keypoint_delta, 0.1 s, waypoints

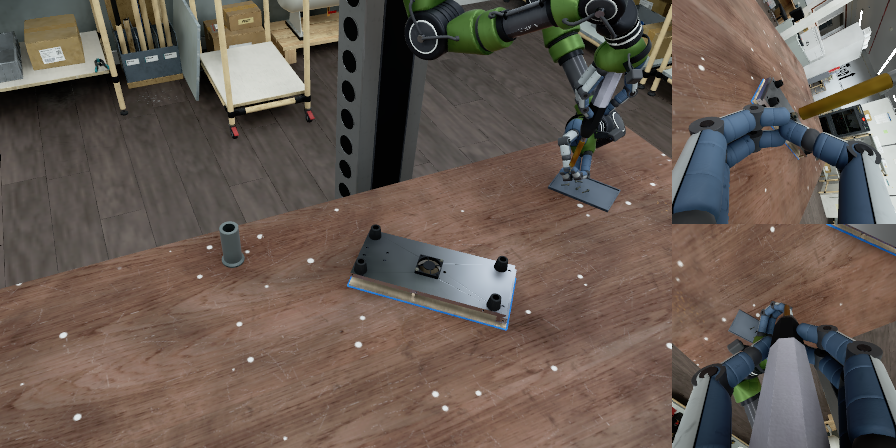R 514 606 993, -3 100 5, -100 -3 -6, 19, tips 0 -16 145, 12 20 146, -12 18 146. L 501 766 1000, -46 21 -86, -55 -83 10, 0, tips 0 4 129, 12 -4 131, -12 -5 131. Base. Camera 1683, 1 68 73, 100 -2 0

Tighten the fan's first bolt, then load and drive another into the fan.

R501500501485499499514500500t500528486i500475489m500478491 L500500499500502502500501501t500500500i500501499m500501500 B500499500
